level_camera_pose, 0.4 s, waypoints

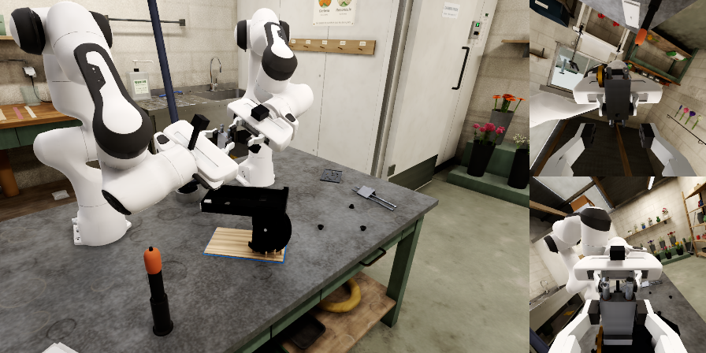R -101 232 739, 67 -25 70, 73 39 -56, 37. L -56 236 801, -67 25 -70, 74 38 -56, 49. Camera 649, 1 41 91, 100 -2 0
R475558435567475570573539444037 L486559450433525430574538444049

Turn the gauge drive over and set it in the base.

R475558435567474570573539444000 L478562442434524429574539445049
